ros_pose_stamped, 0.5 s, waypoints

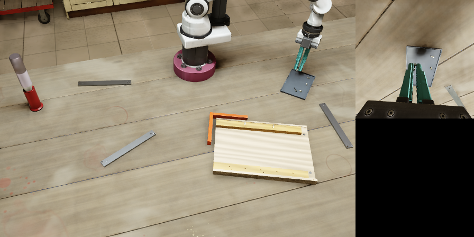R 157 371 812, 11 -12 -99, 71 70 0, 6. Camera 1045 -352 1668, -65 18 -74, 26 97 0
pose: {position: {x: 0.1568, y: 0.3712, z: 0.8124}, orientation: {x: 0.383, y: 0.920, z: -0.032, w: 0.074}}
gripper: {position: 0.0061}

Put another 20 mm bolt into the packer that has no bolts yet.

pose: {position: {x: 0.2242, y: 0.2980, z: 0.8160}, orientation: {x: 0.123, y: 0.973, z: -0.143, w: 0.132}}
gripper: {position: 0.0036}
